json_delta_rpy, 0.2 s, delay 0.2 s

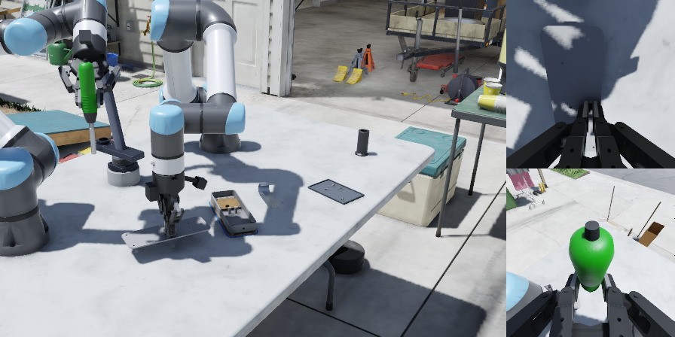R 284 -340 402, 56 -57 -60, -71 -70 1, 31. L 400 -228 73, 0 -1 -100, 90 -44 0, 5. Camera 1243 -1134 758, -51 76 -40, 83 56 2

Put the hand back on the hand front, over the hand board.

{"right": {"grip": 0.25}, "left": {"position": {"x": -2.9, "y": 23.1, "z": 4.5}, "rotation": {"roll": 0.2, "pitch": 0.1, "yaw": 8.0}, "grip": 0.00}}
